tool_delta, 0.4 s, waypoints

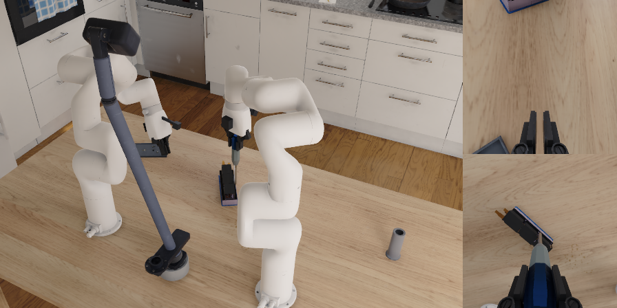R 13 996 1413, -1 100 0, 74 1 -67, 29. L -268 1149 1584, 26 88 -39, -46 -24 -85, 8. Camera 1240, 0 60 80, 100 0 0

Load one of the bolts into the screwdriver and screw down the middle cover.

R500500504500500500471 L412472475516461475501
